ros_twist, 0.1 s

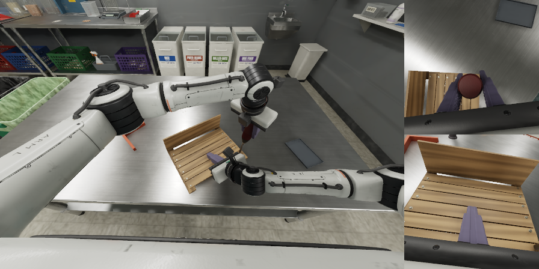R 456 -24 35, 66 43 -62, 55 -84 0, 0. L 493 -173 166, 25 -25 -94, -72 -69 -1, 37. Base. Head 2 51. Camera 145 3 568, 63 2 -78, 3 -100 0

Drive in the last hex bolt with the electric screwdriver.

right_twist: {linear: {x: 0.000, y: 0.000, z: 0.000}, angular: {x: 0.00, y: 0.00, z: 0.00}}
right_gripper: {position: 0.000}
left_twist: {linear: {x: 0.009, y: -0.006, z: 0.008}, angular: {x: 0.00, y: 0.00, z: 0.00}}
left_gripper: {position: 0.020}
cmd_vel: {linear: {x: 0.000, y: 0.000}, angular: {z: 0.00}}
head: {pan: 0.00, tilt: 0.00}
